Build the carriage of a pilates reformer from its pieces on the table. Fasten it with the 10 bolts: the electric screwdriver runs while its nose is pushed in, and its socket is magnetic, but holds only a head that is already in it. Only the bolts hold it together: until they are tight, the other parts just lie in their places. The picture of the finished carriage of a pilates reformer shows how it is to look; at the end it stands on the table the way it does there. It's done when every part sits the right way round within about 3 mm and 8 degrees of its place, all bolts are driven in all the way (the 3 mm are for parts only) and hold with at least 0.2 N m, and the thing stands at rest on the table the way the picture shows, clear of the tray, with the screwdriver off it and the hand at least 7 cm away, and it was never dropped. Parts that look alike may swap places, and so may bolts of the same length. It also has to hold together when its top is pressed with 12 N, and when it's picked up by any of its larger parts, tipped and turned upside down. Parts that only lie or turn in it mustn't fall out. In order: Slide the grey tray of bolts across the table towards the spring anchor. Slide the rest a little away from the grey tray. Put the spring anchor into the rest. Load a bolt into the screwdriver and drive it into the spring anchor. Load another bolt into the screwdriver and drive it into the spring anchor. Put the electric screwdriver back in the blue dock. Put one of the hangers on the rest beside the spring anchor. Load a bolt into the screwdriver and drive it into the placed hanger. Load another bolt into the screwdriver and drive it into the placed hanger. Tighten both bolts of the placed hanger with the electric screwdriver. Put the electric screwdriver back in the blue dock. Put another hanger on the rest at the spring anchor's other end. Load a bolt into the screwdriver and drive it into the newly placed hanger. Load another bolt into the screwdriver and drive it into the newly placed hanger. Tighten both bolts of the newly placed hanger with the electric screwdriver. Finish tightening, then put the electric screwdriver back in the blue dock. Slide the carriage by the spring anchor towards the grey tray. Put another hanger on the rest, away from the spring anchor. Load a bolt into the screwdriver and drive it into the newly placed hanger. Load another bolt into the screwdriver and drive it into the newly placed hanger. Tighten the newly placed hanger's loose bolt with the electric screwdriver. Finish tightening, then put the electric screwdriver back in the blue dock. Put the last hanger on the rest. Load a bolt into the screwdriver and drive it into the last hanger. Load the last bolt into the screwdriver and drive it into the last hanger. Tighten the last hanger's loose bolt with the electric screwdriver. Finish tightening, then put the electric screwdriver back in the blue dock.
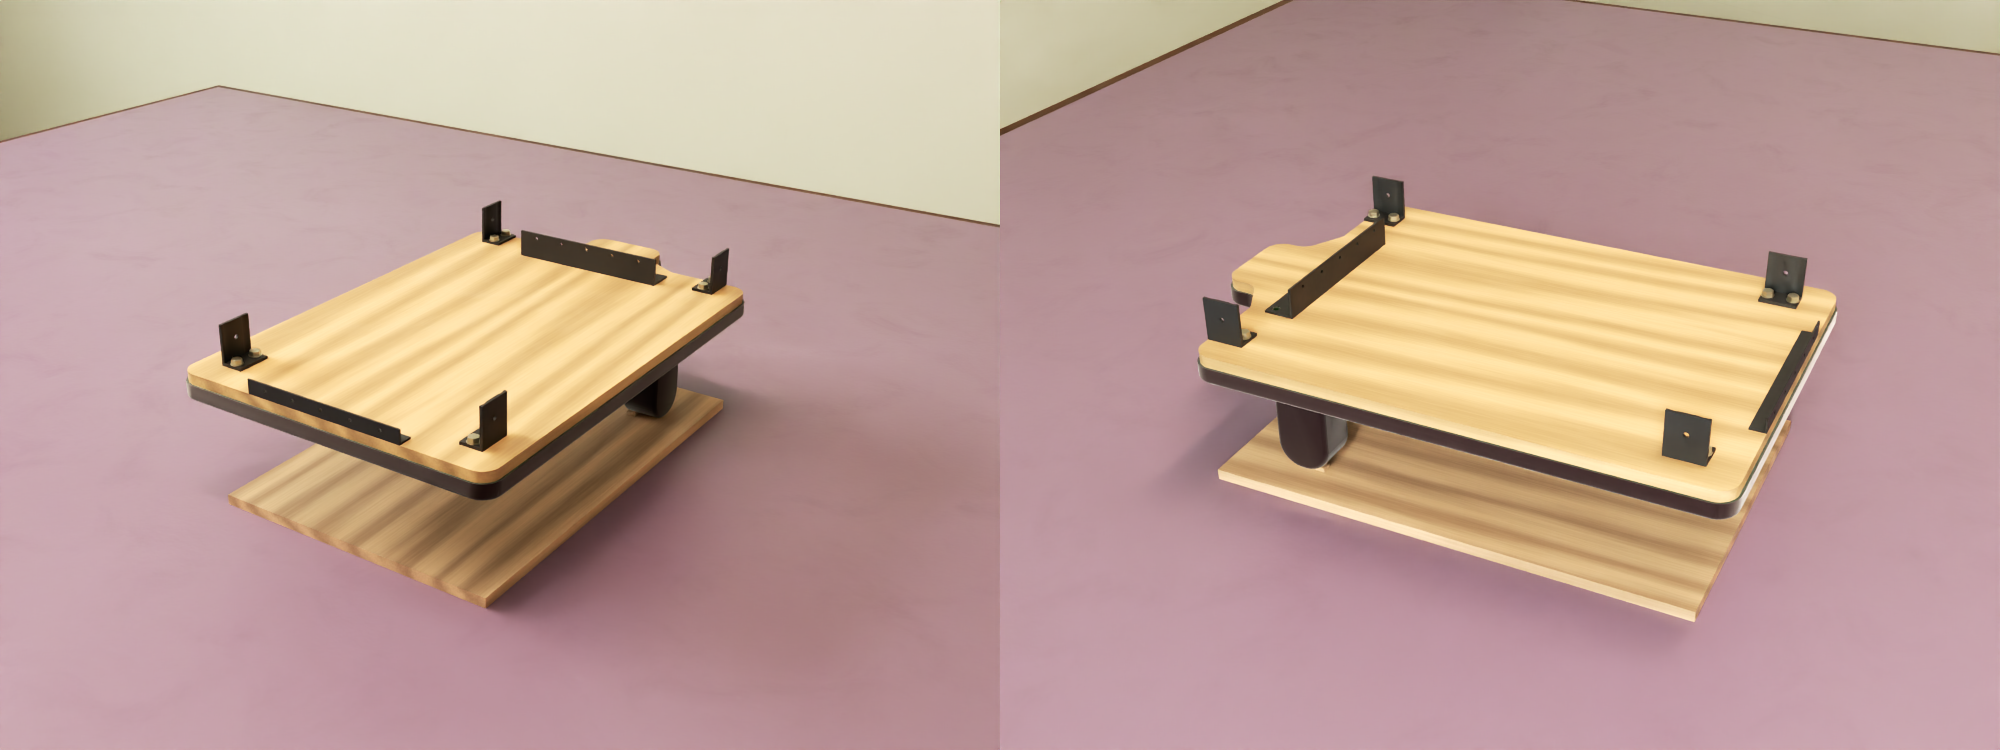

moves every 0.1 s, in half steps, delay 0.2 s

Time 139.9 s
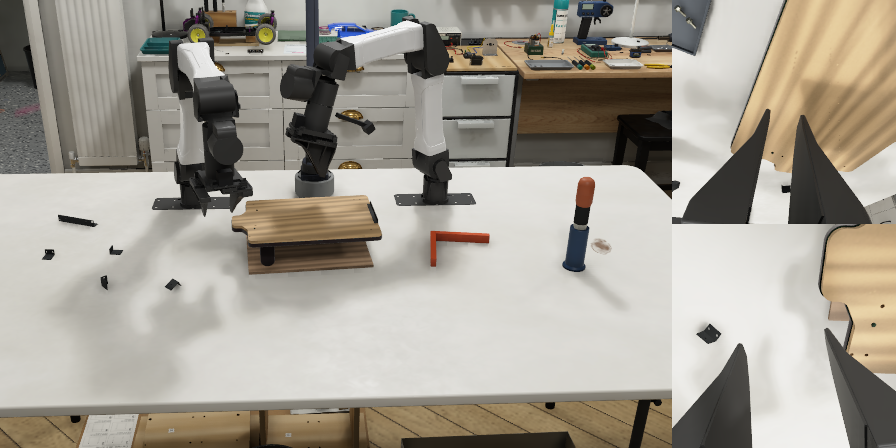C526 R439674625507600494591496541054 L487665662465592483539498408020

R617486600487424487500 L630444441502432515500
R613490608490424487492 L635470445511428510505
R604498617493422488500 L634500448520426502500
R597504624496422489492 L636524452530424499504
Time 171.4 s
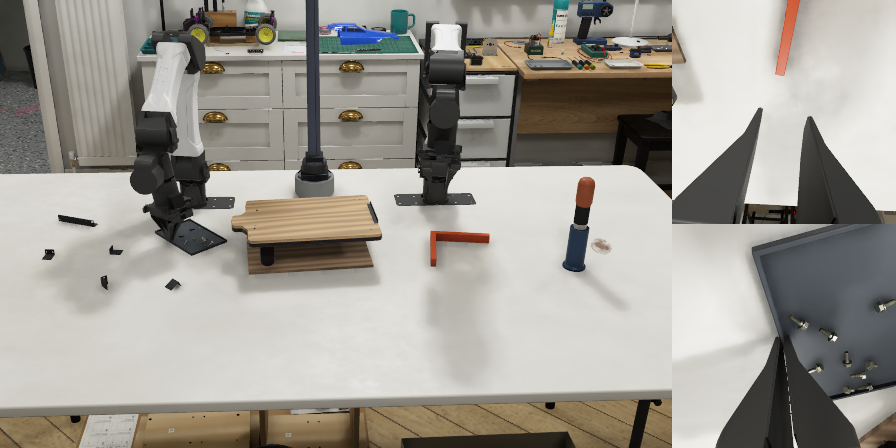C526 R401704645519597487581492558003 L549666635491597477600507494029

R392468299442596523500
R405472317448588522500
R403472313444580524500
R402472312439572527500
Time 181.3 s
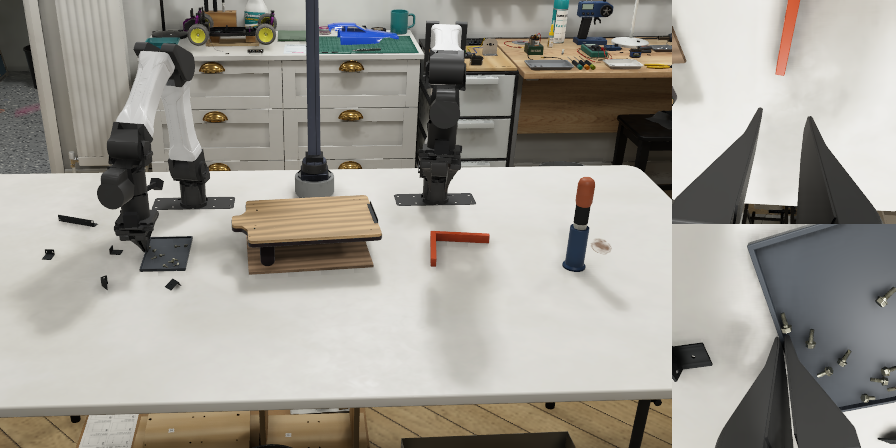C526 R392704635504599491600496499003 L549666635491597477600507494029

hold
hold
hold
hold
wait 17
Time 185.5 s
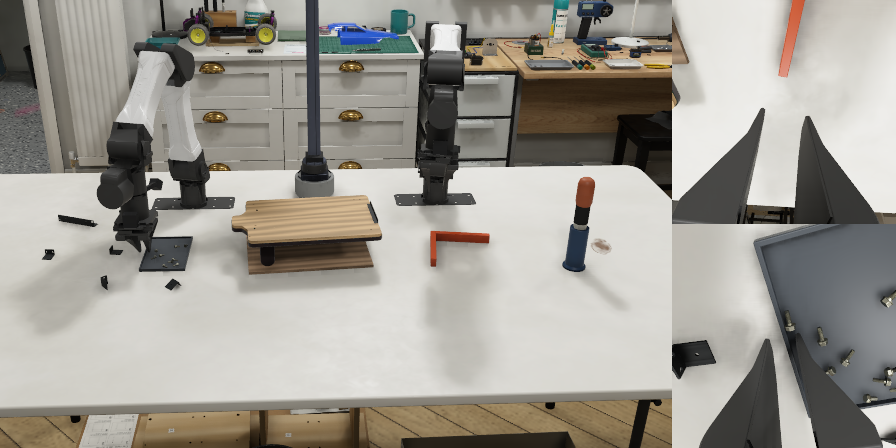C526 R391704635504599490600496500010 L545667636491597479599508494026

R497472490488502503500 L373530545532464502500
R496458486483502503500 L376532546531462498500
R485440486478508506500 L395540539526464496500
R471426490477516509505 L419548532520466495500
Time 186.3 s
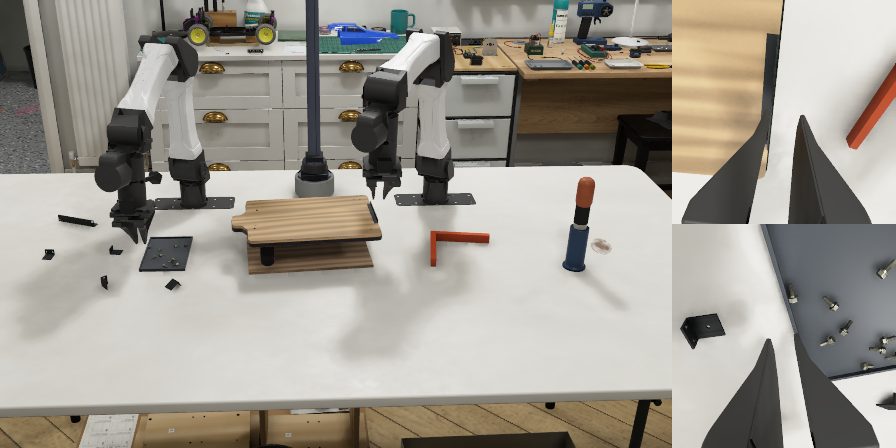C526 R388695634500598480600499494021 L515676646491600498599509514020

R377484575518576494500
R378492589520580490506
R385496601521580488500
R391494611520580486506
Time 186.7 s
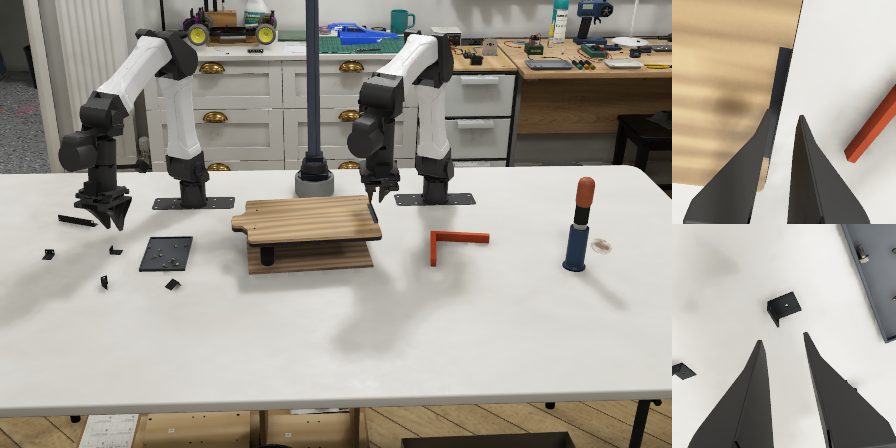C526 R370690640493598481593499463033 L514678646492600499598508518018

R401488619518580487500
R411488625517580485504
R427490624517574485500
R444494617514568485500
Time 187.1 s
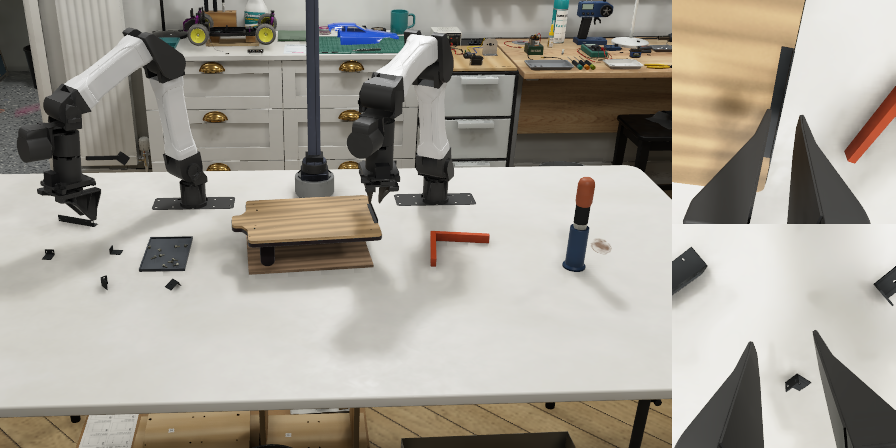C526 R354690653493599488574497433039 L514678646492600499598508519018

R463496594512554486500
R476498570510542489500
R489498544508528490500
R494498525508516493505
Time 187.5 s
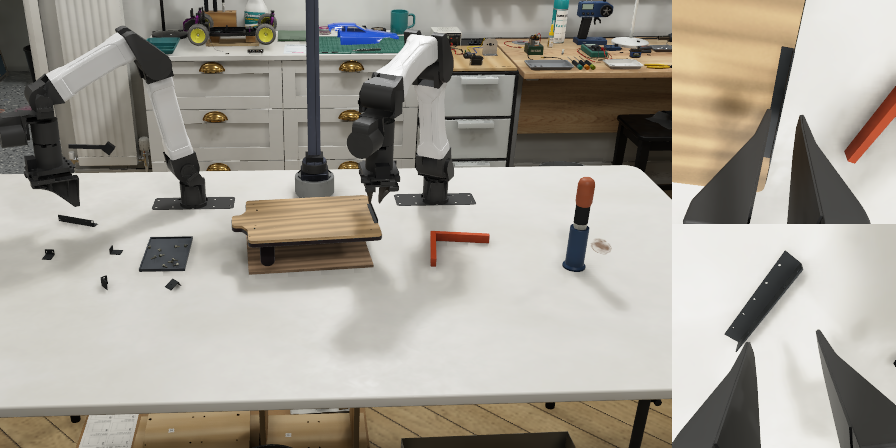C526 R343689670495600495547498412043 L514678646492600499598508519018

hold
R498500508505506497497
hold
hold
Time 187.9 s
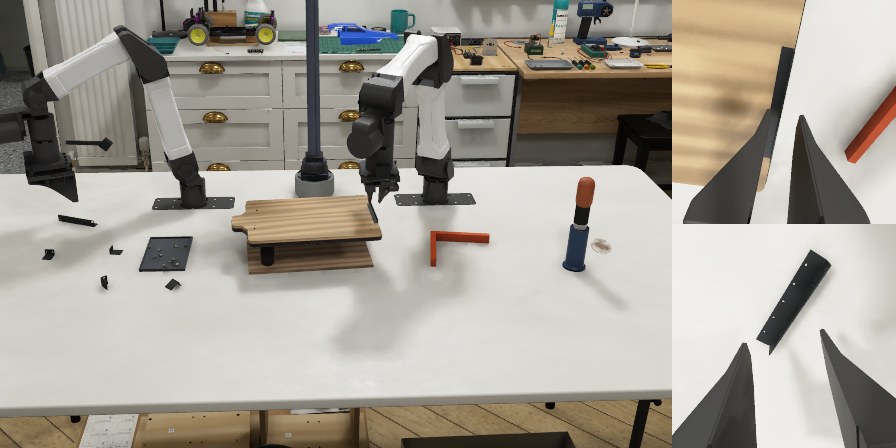C526 R341688675498600497538498408048 L514678646492600499598508519018

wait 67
L498512492500496500500
L498502480497494502500
L496500474495494503500
L494504471495492503503
L496514474498492501500
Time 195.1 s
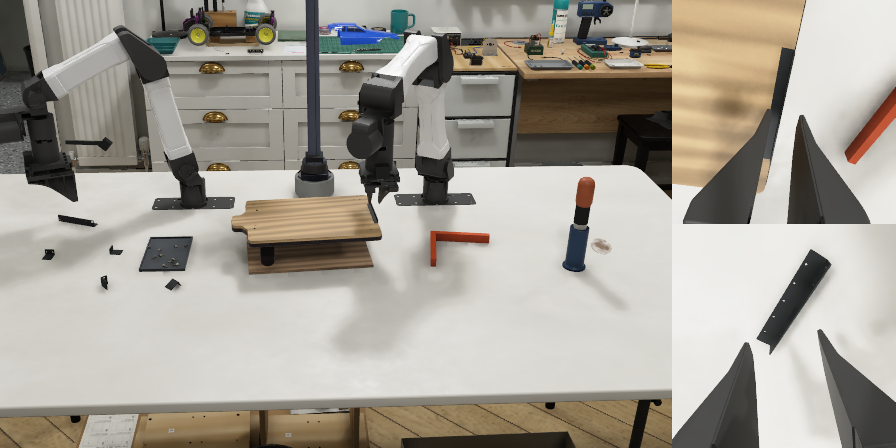C526 R341688675498600497538498408045 L515678646492600499598508519018

R498502508 L500528481502492499494
L502536485503494498500
L502540487
L502540492
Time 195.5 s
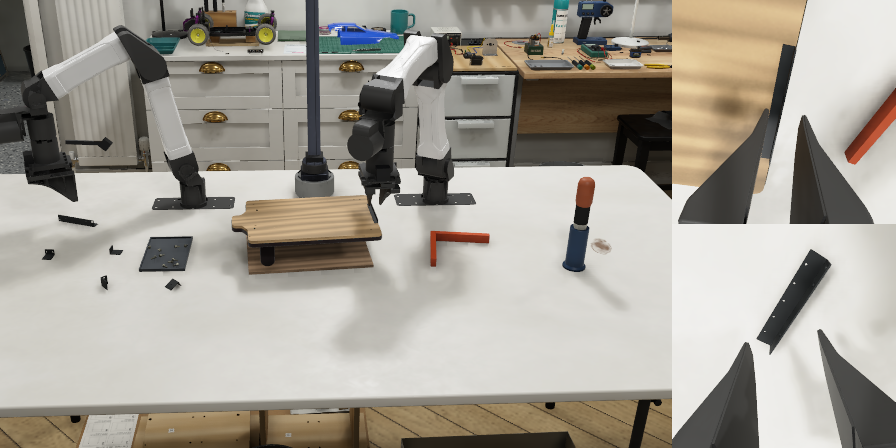C526 R341688675498600497538498408045 L515679645492600499598508520014

L504538495503498498500
hold
L501526495
L501522495502498499503
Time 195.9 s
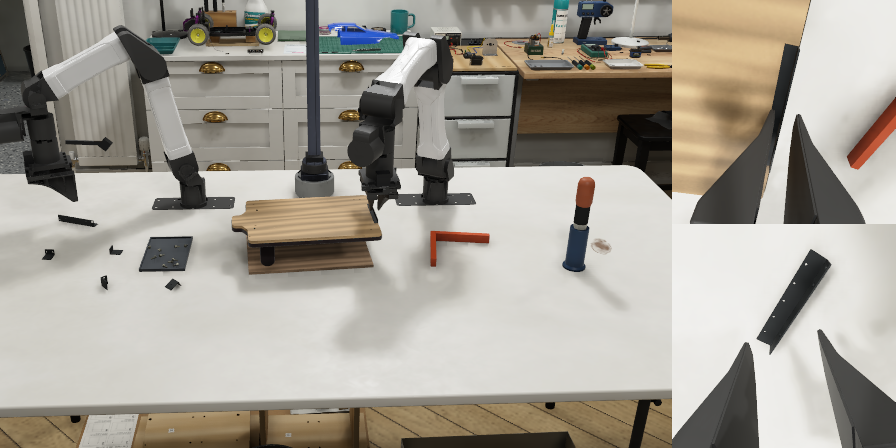C526 R341688675498600497538498408045 L515682645492600499598508520014

L502522496
hold
L503520498503498498494
L503520498503498498493
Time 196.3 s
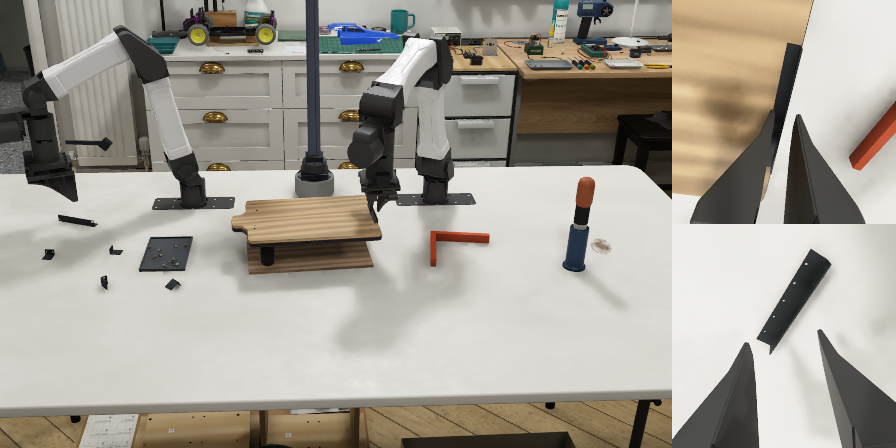C526 R341688675498600497538498408045 L515682644492600498597509521017

L503520498503498498497
L503520498503498498497
hold
L503520498503498498497
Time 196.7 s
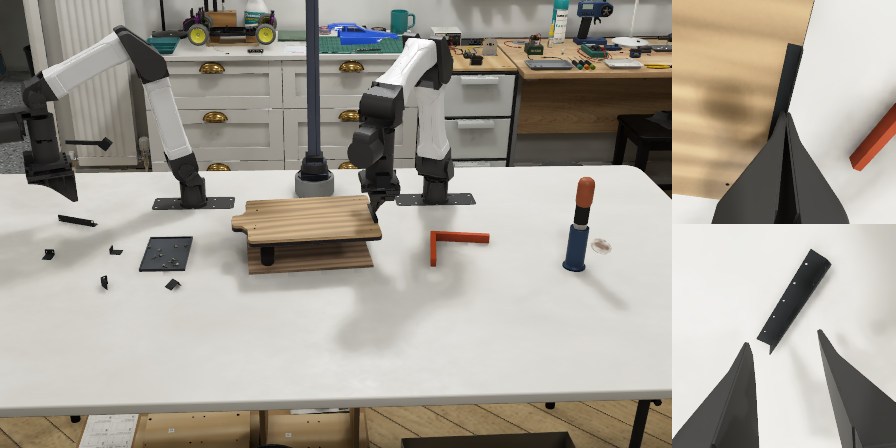C526 R341688675498600497538498408045 L515682644491600498597509521003

hold
R500500500500500500500 L500500500500500500500
hold
hold
hold
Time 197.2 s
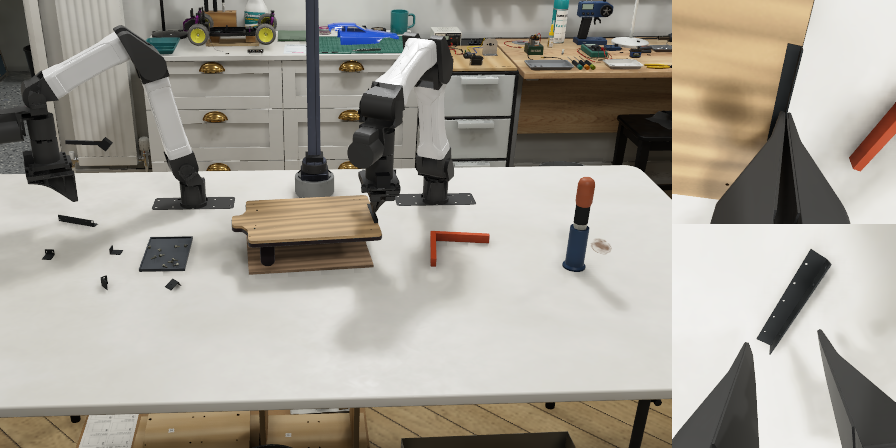C526 R341688675498600496538498408045 L515682644492600498597509521001

hold
hold
hold
hold
hold
hold
hold
hold
hold
hold
L499500498
L499498498
L499498498498500501500
hold
hold
hold
hold
hold
hold
hold
hold
hold
hold
hold
hold
hold
R500498500500500500500
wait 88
L502498499500500500500
L518498508501502495500
L537498520505504488500
L547500524508504482500
L552504525508502479500
L560502527
L569502526505504481500
L580502529
L589504533
L592504534
L589504533505506481500
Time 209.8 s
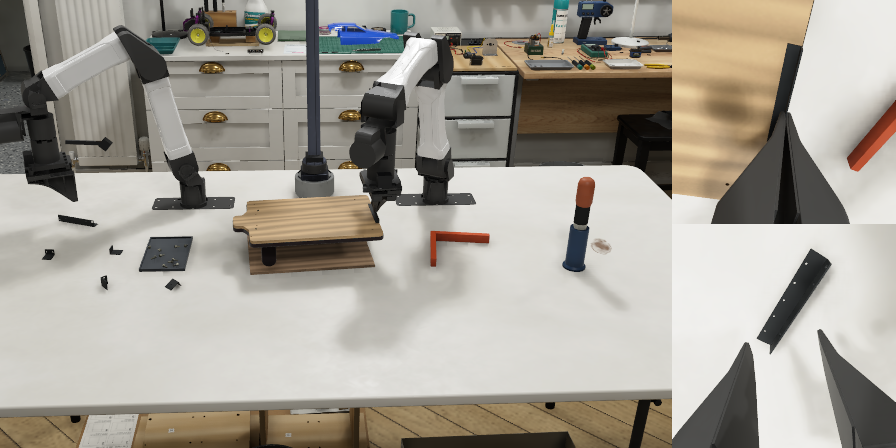C526 R341688675498600496538497408045 L517682645492600498597508521001

L588504531
L588504531
L588504531505506481500
L588504531
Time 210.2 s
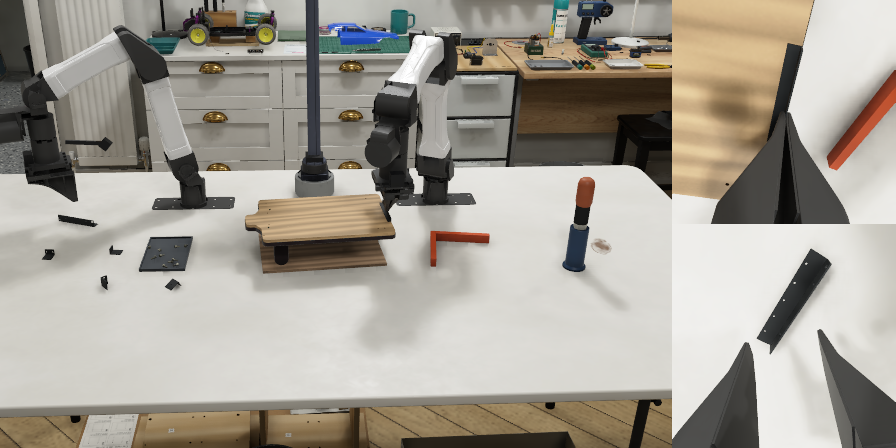C526 R341688675498600496538497408045 L523682646492600498597508521001

L584504532503506482500
L581504531
L573504529
L562504526
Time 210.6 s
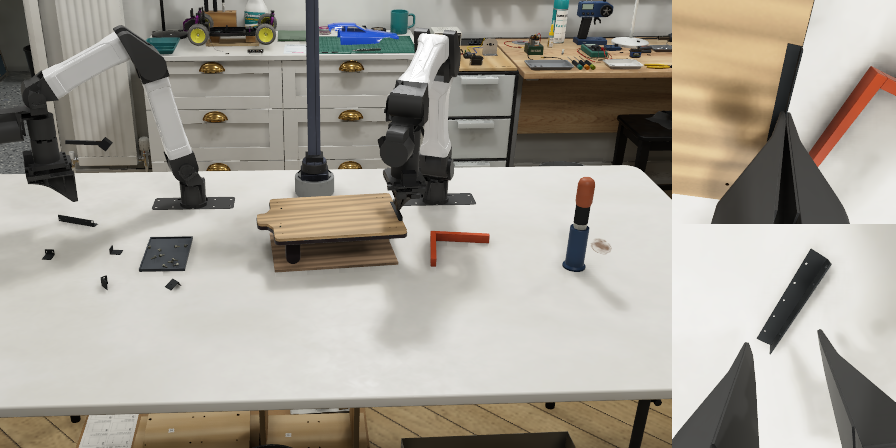C526 R341688675498600496538497408045 L530682647493600497597508521001

L546502519502506485500
L530502512500506488500
L517500506497506495500
L505498497494504501500
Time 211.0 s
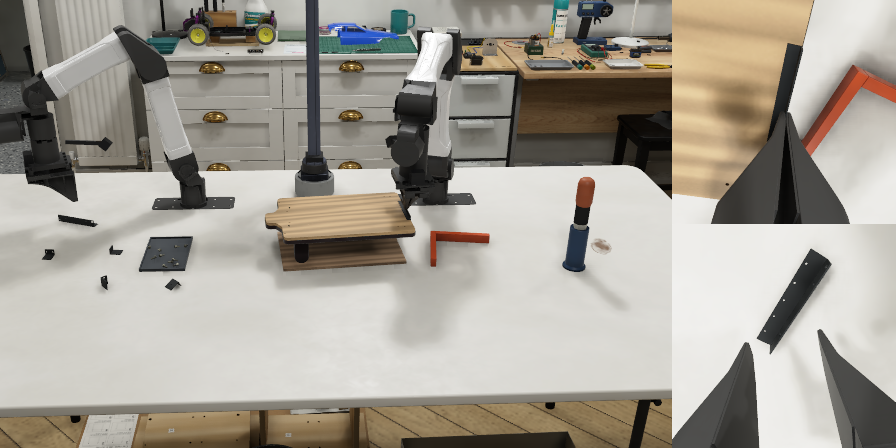C526 R341688675498600496538497408045 L533682648492600496597509521001

L504498495492504502500
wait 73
R500498500500502500503
R500498500499508503500
R502500499498518504493
R507504496496532505500
R512510493495548503493
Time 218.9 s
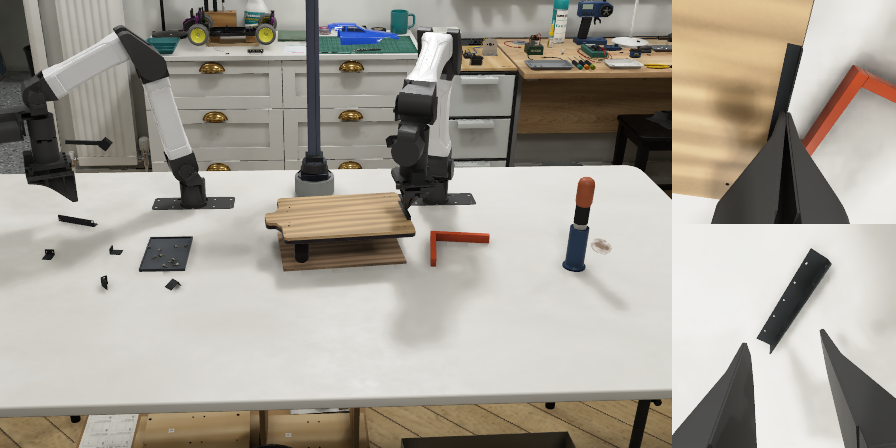C526 R341688675497600496538497408048 L533682648492600496597509521001

R514514489495566503500
R512512486493580504493
R508514482494588506500
R505516481494592506493
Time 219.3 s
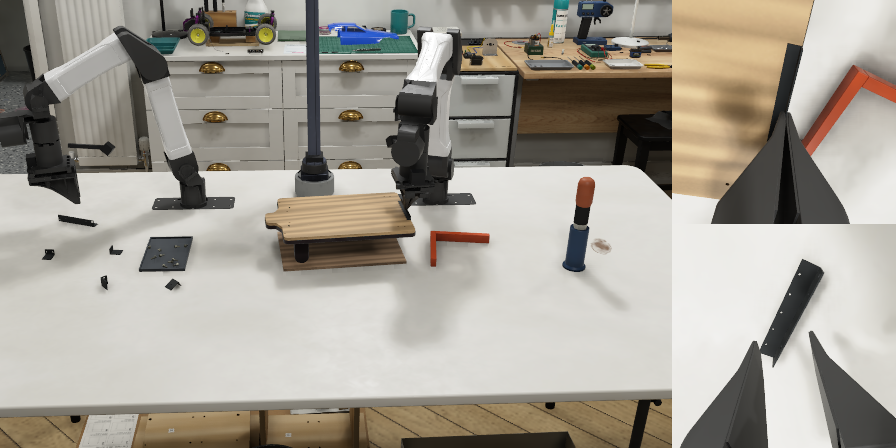C526 R344691674499600496521497402027 L533682648492600496597509521001

R500520481494584506500
R495524484494572506500
R495532487498556504500
R495538491498540501500
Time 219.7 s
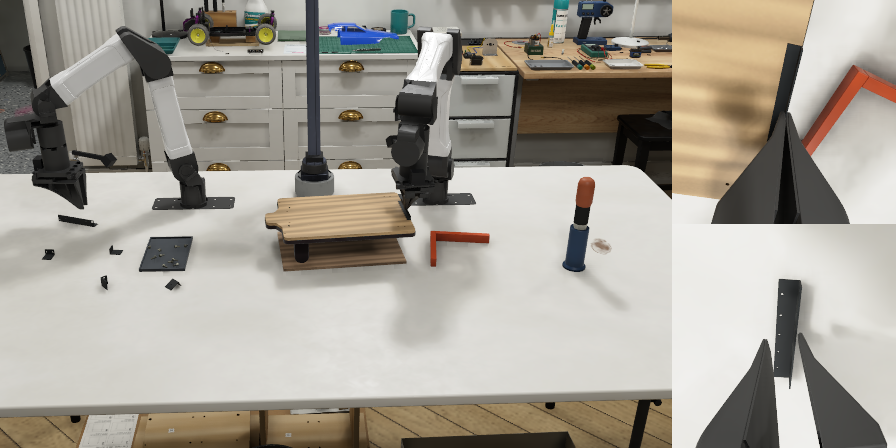C526 R346694672499600496489496401020 L533682648492600496597509521001

R494532494500526500500
R493526497500516500503
hold
R496518500499508498495
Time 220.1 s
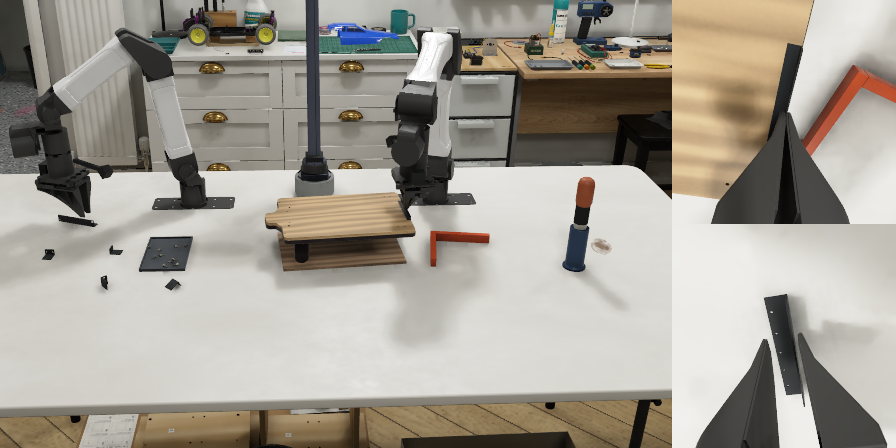C526 R347698671498600496469496405020 L533682648492600496597509521001

hold
hold
hold
hold
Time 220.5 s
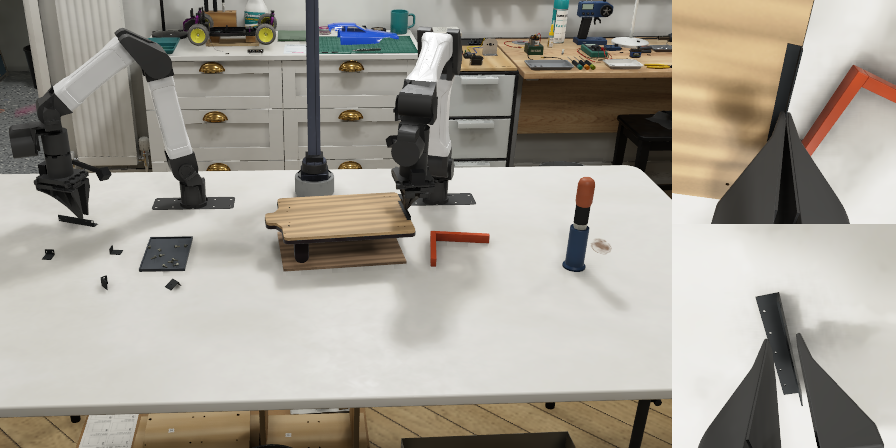C526 R346698671497600496467495406018 L533682648492600496597509521001

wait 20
R504518502501504495500
R503522501502500496497
R504526500501500497507
R504530500501500497500
R504532500
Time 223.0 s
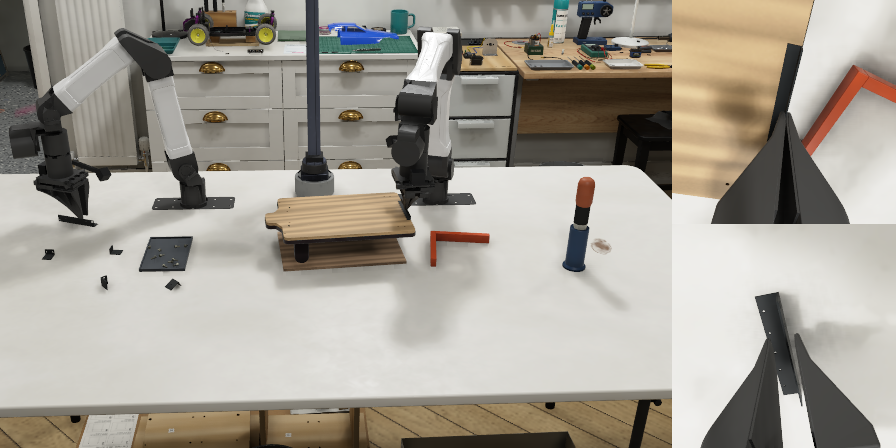C526 R346698671497600496467495406015 L533682648492600496597509521001

R503534501
R502532499
R502528499501502497503
hold
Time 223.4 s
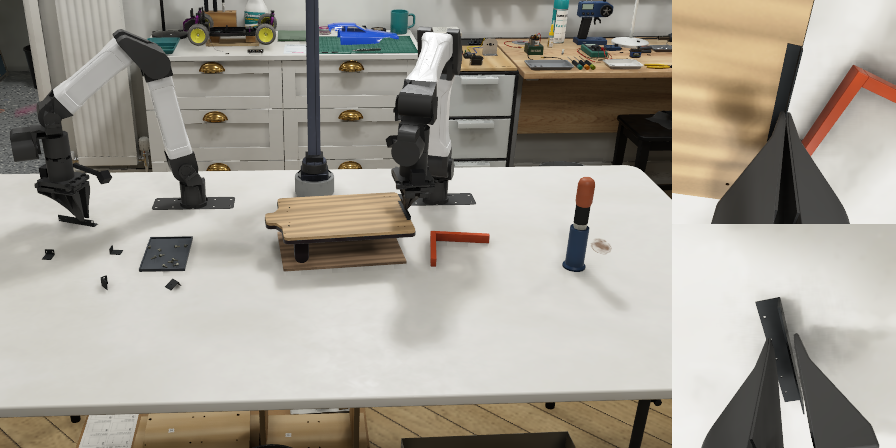C526 R346701671497600496468495406015 L533682648492600496597509521001

R502520499501502497495
R503518501
hold
hold
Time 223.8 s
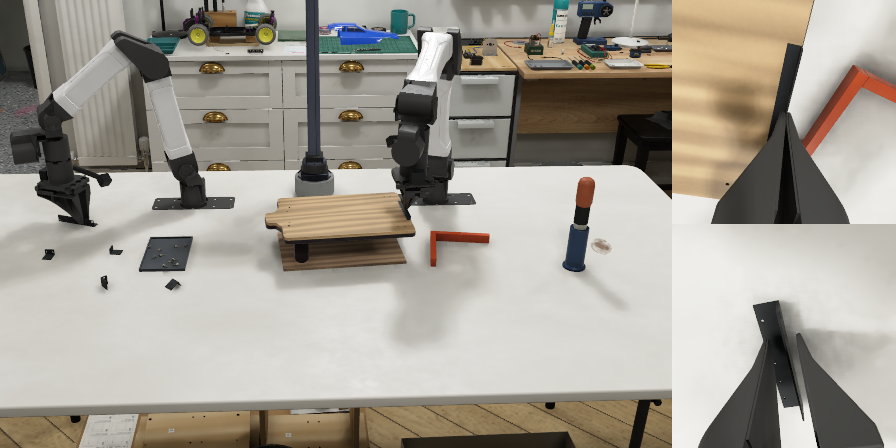C526 R346702670497600496468495406013 L533682648492600496597509521001

R505518501500502496495
hold
R505516501500502496497
hold
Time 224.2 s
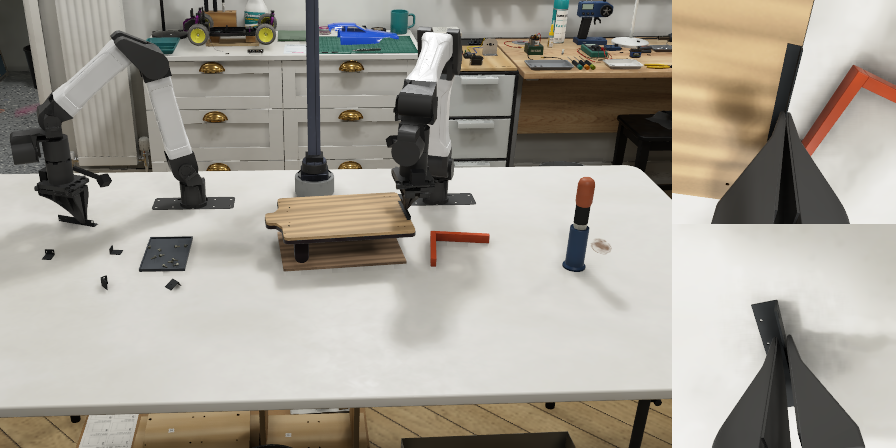C526 R346702671497600496467495406006 L533682648492600496597509521001

R507516500
hold
hold
R507516500501500495497
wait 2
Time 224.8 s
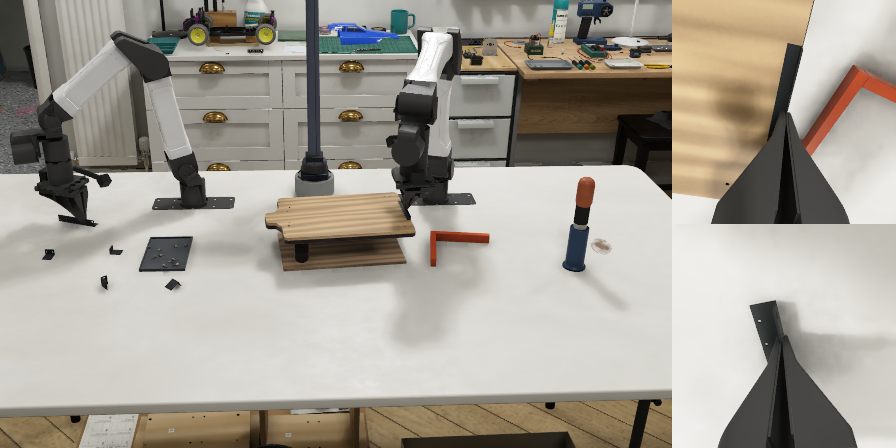C526 R346702670497600496467495406001 L533682648492600496597509521001

R505516501
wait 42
R496496493498498504500 L503496498
R483470480490494515500 L501494497496502500517
R480448470486486524500 L498492497496500500500
R480430458484476533500
R488416444481460539500
R501416432481442539500
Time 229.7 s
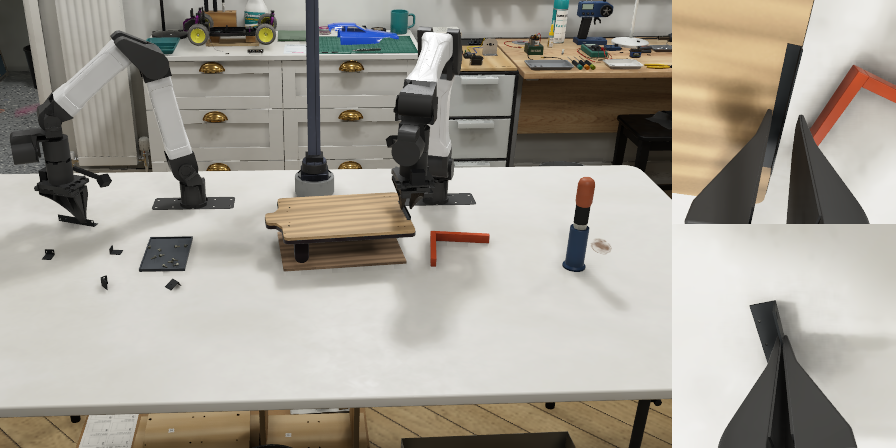C526 R346701669495600494469493405001 L533682648491600496597509521017

R517424423485428537500
R529434415485418534500
R539438412487410533500
R543438412485406534500
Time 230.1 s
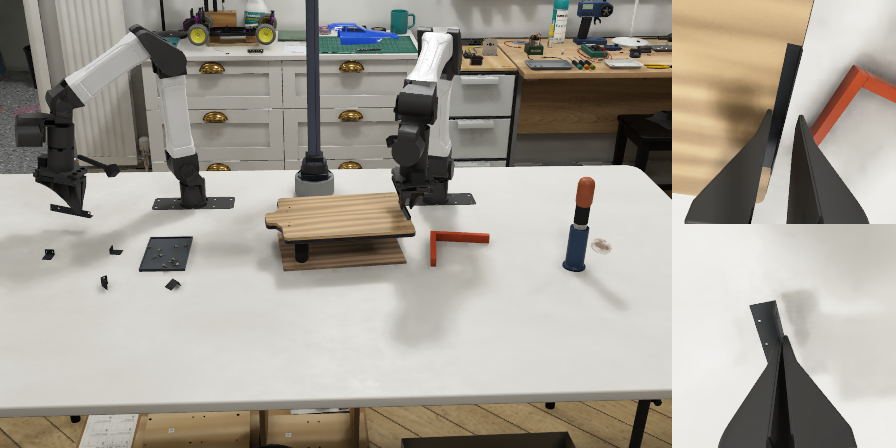C526 R348691661483597486494485401001 L533682648491600496597509521017

R547438414486406536500
R551434417485404537500
R554432419483406538500
R556432422483406538500
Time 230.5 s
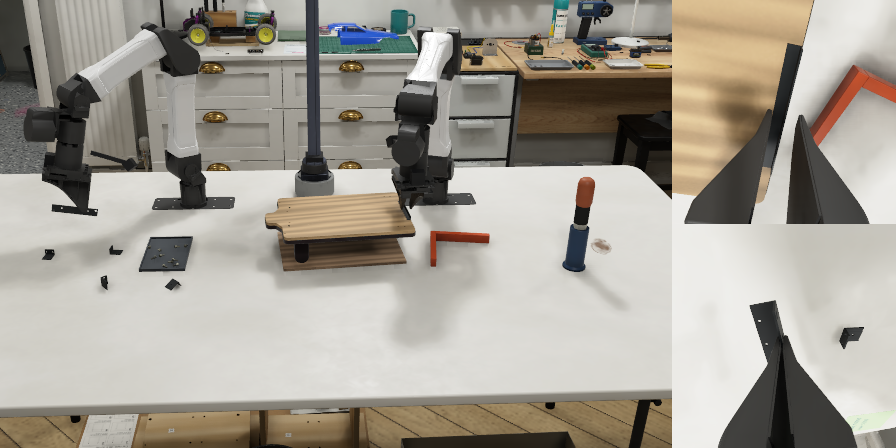C526 R356686650480595475536484408001 L533682648491600496597509521017

R558432426482406536500
R562432428482406536500
R565432429480406537500
R569432429479406538500
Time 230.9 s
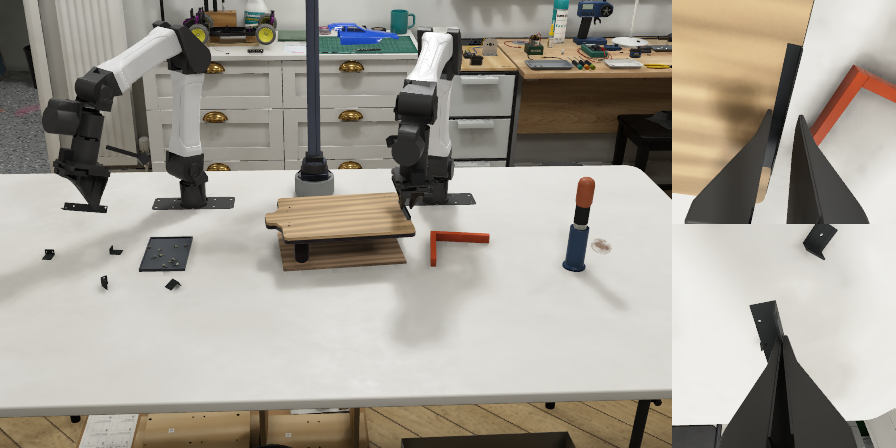C526 R367679641481591463573488433001 L533682648491600496597509521017

R575432430476406538500
R580432431476406538500
R585432436475406536500
R589432438473406537500
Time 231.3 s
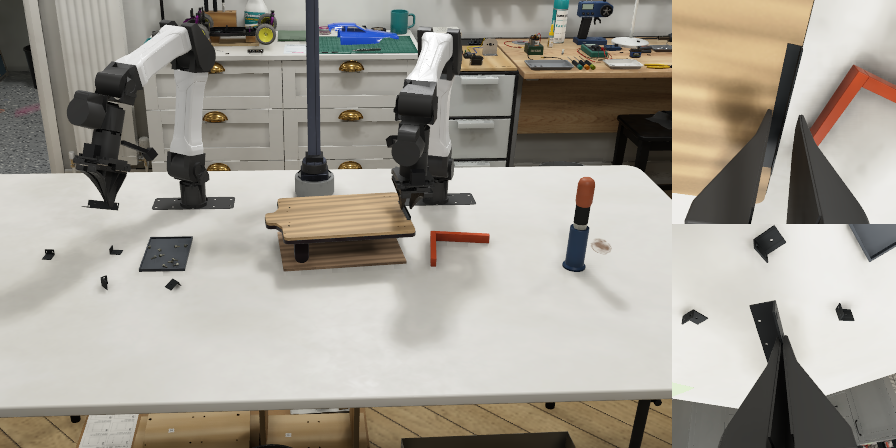C526 R379674634488587452595497470001 L533682648491600496597509521017

R592430443472406535500
R595428448470408536500
R598430454469408534500 L501486497
R602430456467408534500 L501478497
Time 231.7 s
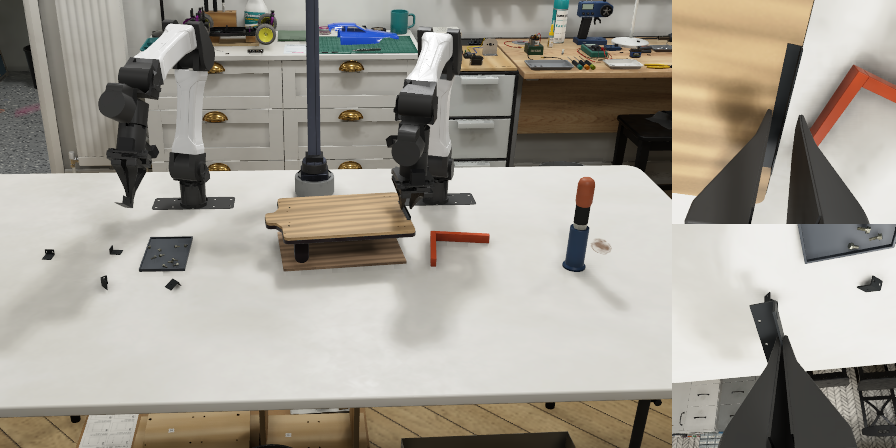C526 R391670628497583445599508507001 L533682648491600496597509521017

R605434461466408532500 L502468496
R610434465466408532500 L502458496494500501500
R613436470465408530500 L495442499489502504500
R616436476463408529500 L485428502485504509500
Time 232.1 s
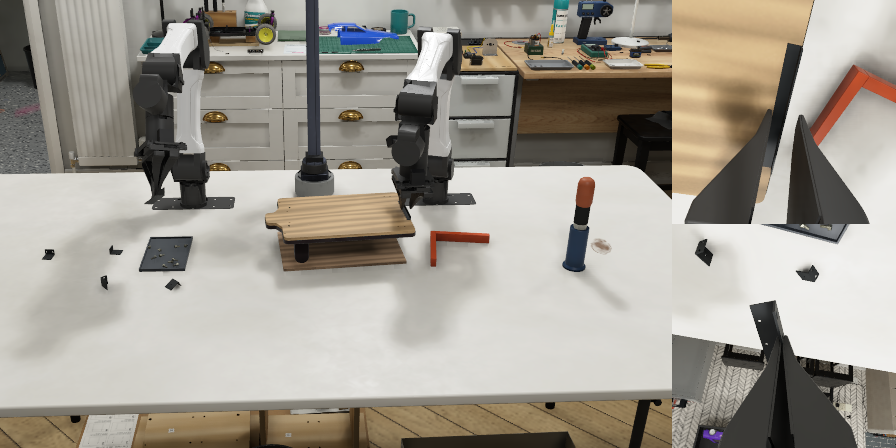C526 R408665624513579440583525550001 L533682648492600497597509521017

R618434483462408527500 L468410498475508520500
R622434490460408526500 L449390488461514532500
R626434497459408524500 L422374490453520546500
R629436502458408523500 L400362496451528559500
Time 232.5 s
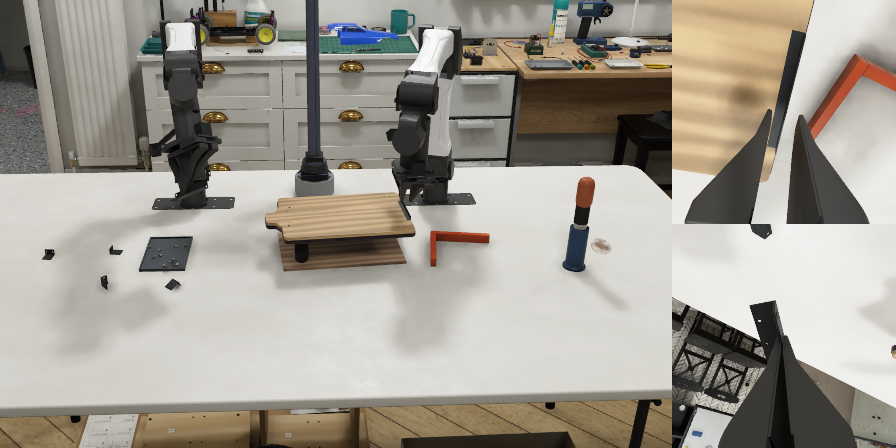C526 R422662623526576441556538574001 L532676647490599492597512520017

R632444508458410520500 L381358499454536567500
R634454511463410520500 L365358499458544574500
R637458519462408518500 L349378496469550574500
R637460531461408516500 L339404495484556575500
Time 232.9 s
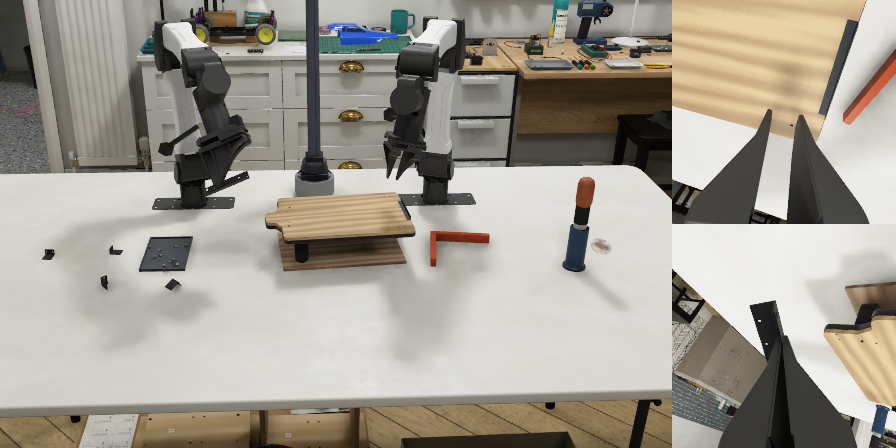C526 R440659626541574447516552584001 L522661647469592476594533508017

R639462538460408515500 L341432494495558570500
R641466549459408513500 L348458490506556564500
R633468556460412512500 L372480492510550552500
R621472556461418509500 L402486495507540543500
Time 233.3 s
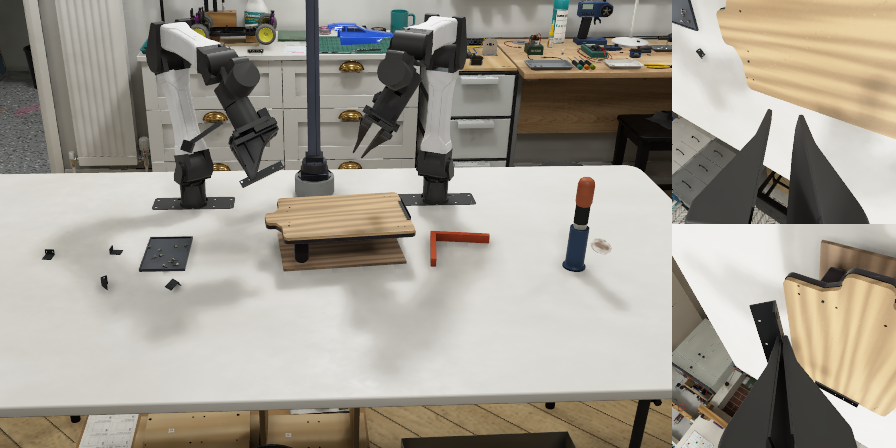C526 R458656632555572457477562575001 L503647648438575478578560485017

R601474549466430506500 L432478499502530534500
R581476538473446502500 L456474496
R560480523479462501500
hold
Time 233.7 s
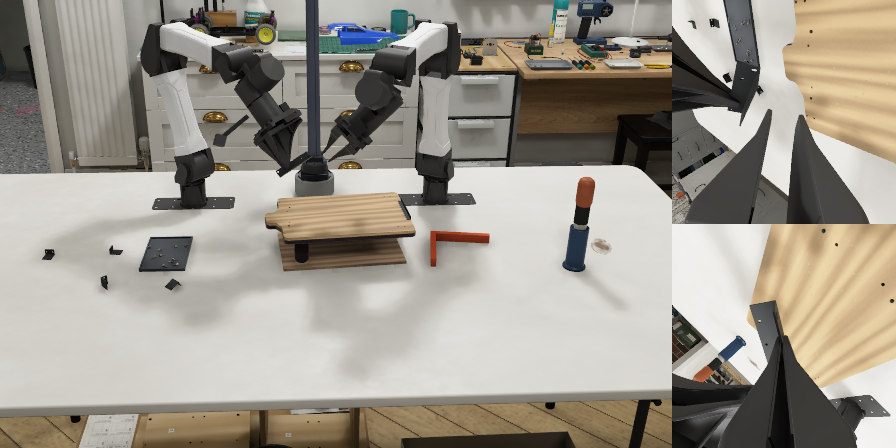C526 R474654641564570470448569550001 L488648647423564496563575478017

hold
R524482497492488495500
R522482498
hold
